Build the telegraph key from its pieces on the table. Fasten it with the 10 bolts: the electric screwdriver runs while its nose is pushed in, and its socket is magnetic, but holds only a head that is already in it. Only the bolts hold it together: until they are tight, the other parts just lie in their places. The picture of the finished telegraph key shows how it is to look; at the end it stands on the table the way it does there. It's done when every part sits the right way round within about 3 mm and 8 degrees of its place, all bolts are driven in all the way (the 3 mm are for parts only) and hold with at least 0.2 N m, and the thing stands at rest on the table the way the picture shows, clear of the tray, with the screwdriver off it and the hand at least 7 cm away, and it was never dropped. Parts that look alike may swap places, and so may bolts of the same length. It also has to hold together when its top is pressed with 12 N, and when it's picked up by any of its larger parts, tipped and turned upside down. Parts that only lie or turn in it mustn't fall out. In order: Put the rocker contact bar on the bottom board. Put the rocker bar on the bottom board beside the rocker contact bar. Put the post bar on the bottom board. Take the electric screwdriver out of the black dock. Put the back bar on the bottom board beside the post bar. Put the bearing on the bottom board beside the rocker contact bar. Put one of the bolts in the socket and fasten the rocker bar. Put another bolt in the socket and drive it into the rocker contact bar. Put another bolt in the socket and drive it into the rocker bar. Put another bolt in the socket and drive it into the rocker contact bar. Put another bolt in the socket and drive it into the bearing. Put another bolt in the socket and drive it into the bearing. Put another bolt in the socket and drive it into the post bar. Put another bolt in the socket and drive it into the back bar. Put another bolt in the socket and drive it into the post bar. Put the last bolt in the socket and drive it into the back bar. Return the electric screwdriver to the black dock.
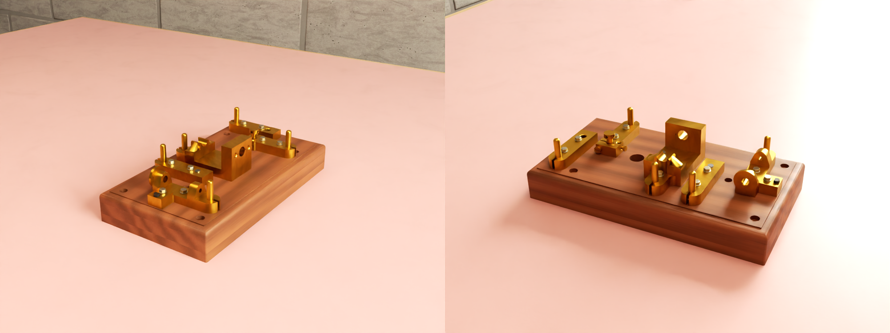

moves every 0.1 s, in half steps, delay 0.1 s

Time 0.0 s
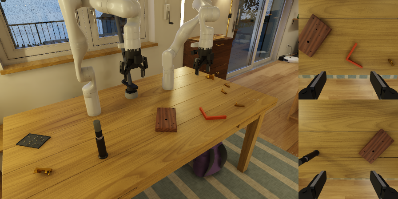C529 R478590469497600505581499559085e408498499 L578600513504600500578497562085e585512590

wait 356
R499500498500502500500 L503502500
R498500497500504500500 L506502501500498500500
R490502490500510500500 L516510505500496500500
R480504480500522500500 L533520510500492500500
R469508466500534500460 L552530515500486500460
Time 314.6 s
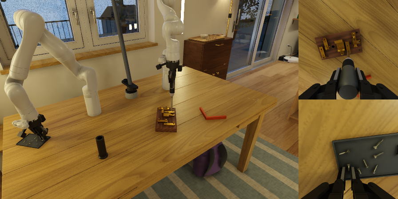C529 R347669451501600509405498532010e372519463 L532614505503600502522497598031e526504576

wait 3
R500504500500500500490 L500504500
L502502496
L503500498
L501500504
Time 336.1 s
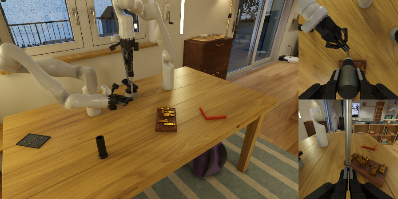C529 R471627489581521556557497418002e351552444 L472581491503600503501497600031e502518560

L500500500502502499500
L497502500502522499500
L497502500500544500500
L497500502500558500500e519496495
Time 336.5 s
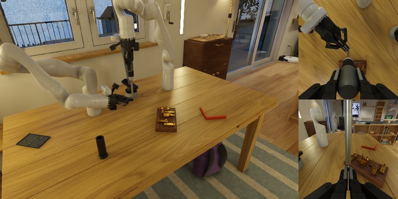C529 R471627490580521556557497418002e351552443 L473581491503600503508497600031e502518561

L497500500500564500500e532498485
L497500500501566502500e539498482
L497500500501568502500e541500478
L497500500501568502500e541502478
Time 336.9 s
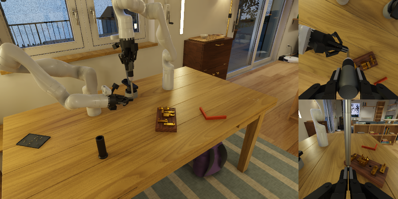C529 R470627490580521556558497418002e351551443 L473581491505600500552497586031e507517559

L498500501502566503500e542506475
L500498500501564504500
L499498498501560504500
L497498500501544502500
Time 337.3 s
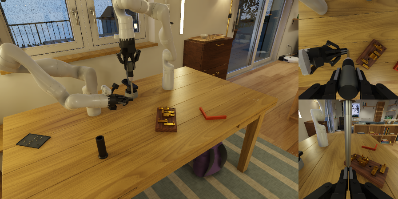C529 R470627490580520556557497418001e351552444 L473581491505600498586497550031e515518555

L497500500500514503500
L497500500500492503500
L499502498500482503500
L497502500500482503500
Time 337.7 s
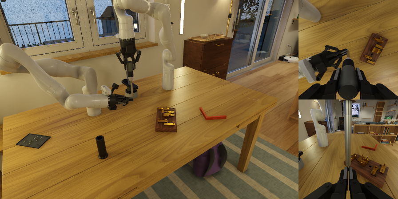C529 R470626490580520556558497418002e351552443 L473581490505600498593496536031e515518554

L497500500500482503500
L497502500500484503500
hold
hold
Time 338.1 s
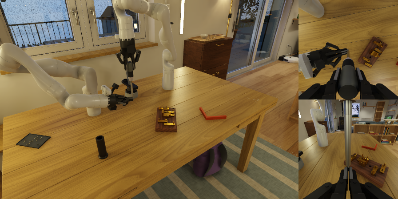C529 R470627489580521556557497418002e351552443 L473581491505600499588496548031e515518554

hold
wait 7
R501500502500500500514
R501500502500500500504
R500500500
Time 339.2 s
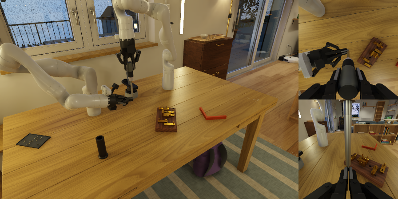C529 R470627490580521556558497418006e351552443 L473581491505600499587497549031e515518554

R498500497 L506492501
R496500495 L506494505
R488500491 L516498508
R479500486 L527500512
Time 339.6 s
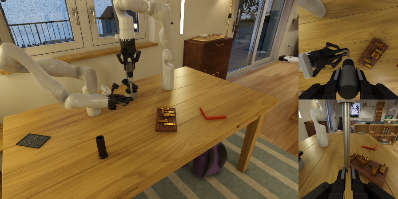C529 R470626489580521556558497418010e351551444 L473582491504600499587498549031e516517555

R466500479498498504500 L543504522
R453502476495498506500 L559514533
R439506474491496512500 L572526538
R428510475488492517500 L579536540
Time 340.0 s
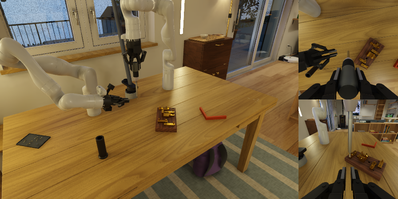C529 R463627485580524556558497419010e348546449 L482583496504600498587498549031e523511562

R418514475483488523500 L586538542
R410518479480488526500 L590534544
R404522478478488527500 L590534544
R403524476478486527500 L587536544
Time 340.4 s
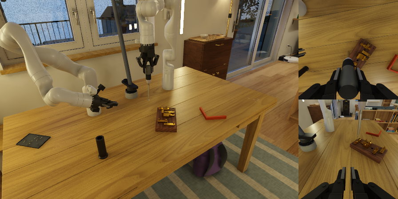C529 R448629481573539557563497422010e350531462 L497591503503600498587498549031e535504575

R406520480476486528500 L582540543
R407516481476486528500 L572544538
R405518482475486527500e537448555 L554544527
R404522481475488527500 L533542517
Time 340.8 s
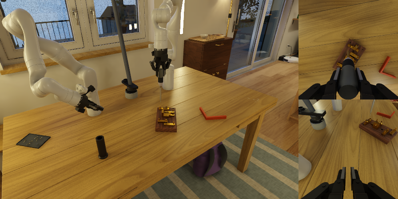C529 R426634476556564553570497429010e355519474 L517601513503600498587498549031e541500585

R404520478475488527500 L516540508
R402518475474486525500 L507538502
R401518470473486524500 L500530500
R400518472473488524500 L497524500
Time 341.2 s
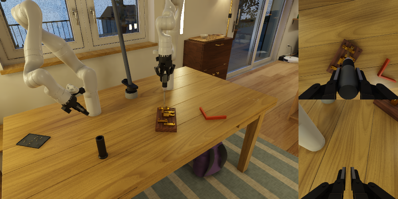C529 R405639472539581544577498436010e361511485 L522610515504600498587498549031e542500585

R398516470471488525500 L497512500
R395514470471488525500 L498504501
R392516465472488522500 L499498498500500500500
R391520461470486521500
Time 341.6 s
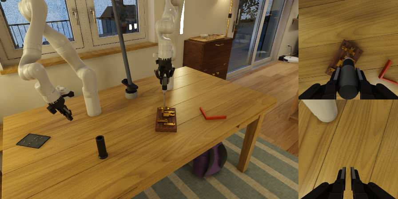C529 R383643466521593529582499443010e364506494 L522614515504600498587498549031e542501583

R395518465472484519500
R399516474477482516500
R405514482481476512500e462510529
R413516489488468507500e436522535
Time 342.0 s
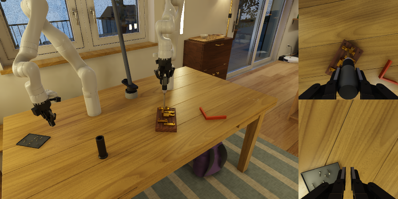C529 R360648459507599512588499453010e362505500 L522614515504600499587497549031e542501583

R418514493492462503500e415534538
R417514491497462502500e402548540
R413516486498462501500e395562538
R411522480498464501500e387580537
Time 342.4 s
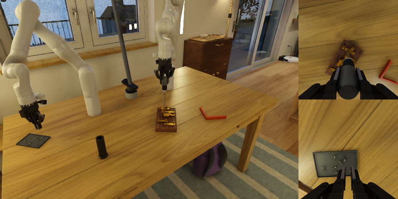C529 R341651457502600507597500478010e344513508 L522614515504600499587497549031e542501583

R420524479500468500500e384598540
R432524482501472502500e383616542
R451528485500480503500e411602529
R467536490499488506500e448568508
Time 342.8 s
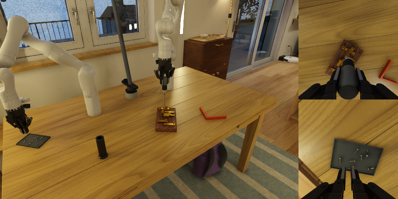C529 R324655452501600507600499502010e320533517 L522614515504600499587497549031e542501583

R487536493
R498532497500498503500
R503520498
R502510499
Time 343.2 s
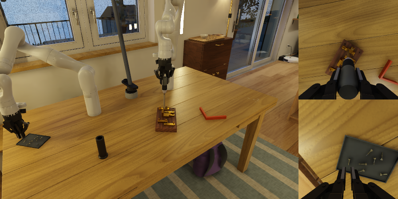C529 R319662451498600506600501508010e312543517 L522614515504600499587497549031e542501583

R503504498
hold
hold
hold
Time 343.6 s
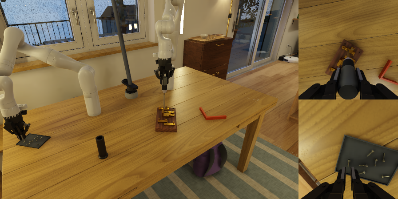C529 R319664451498600506600502508010e312544517 L522614515504600499587497549031e542501583

hold
hold
hold
hold
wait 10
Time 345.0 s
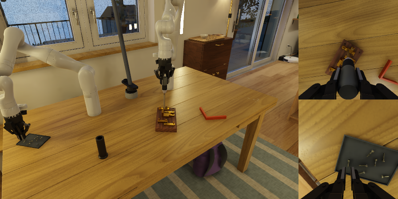C529 R319664451498600506600502508010e312544517 L522614515504600499587497549031e542501583

hold
hold
hold
hold
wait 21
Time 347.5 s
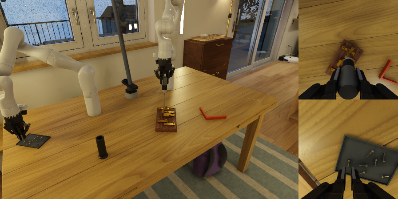C529 R319664451498600506600502508010e312544517 L522614515504600499587497549031e542501583

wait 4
R498506501500508500500 L501500502
R497512500500516500500 L500502503
R499518498500518500500
R499518498500518500500 L500500500
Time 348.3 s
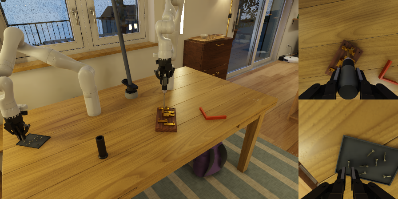C529 R319665451498600507600502502010e312544516 L522614516504600499587497549031e542501583

R500516500 L500502500
R500514500500504500500 L500504500
R503510500 L500504500
R500506500 L500502500
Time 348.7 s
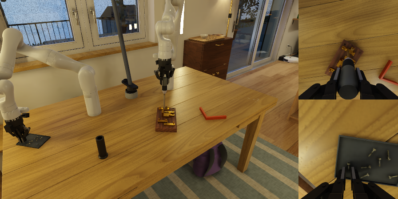C529 R319668451499600507600502494010e311545514 L522615516504600499587497549031e542501583

R500504500
R500504500
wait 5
R500504500501500502490 L500500500
L500502500
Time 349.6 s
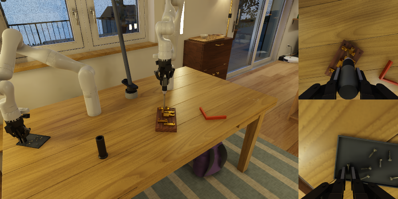C529 R319669451499600507600502494010e311546514 L522615516504600499587497549031e542501583

R500504500500500500500 L499506498
L499506498
L500506500
L498504504
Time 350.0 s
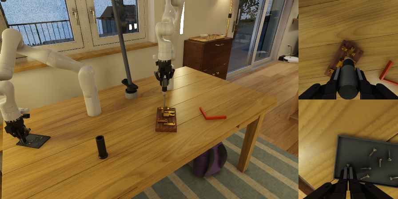C529 R319669451498600507600502494002e311545513 L522617515504600499587497549031e542501582

L496504505
L500502497
L505500491
L506500498
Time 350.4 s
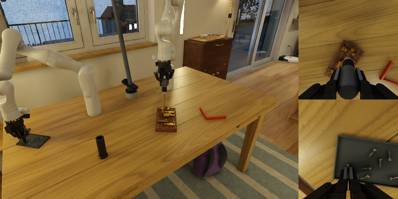C529 R319669451498600507600502494002e311545513 L522617516505600498587497549031e542501582

L502502509
L495502504
L495500494
L502500496
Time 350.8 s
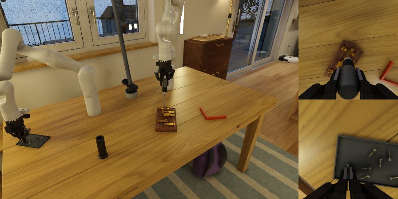C529 R319669451498600507600502494002e311545513 L522617516504600498587498549031e542501582

L507500502
L500502503
L492502499
L498502497
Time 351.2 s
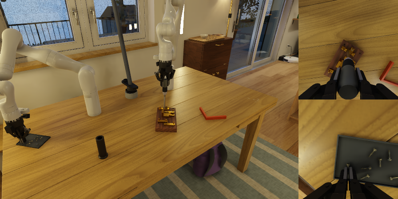C529 R319669451498600507600502494002e311545513 L522617516503600499587498549031e543501582

L506502498
L506502501
L497502502
hold
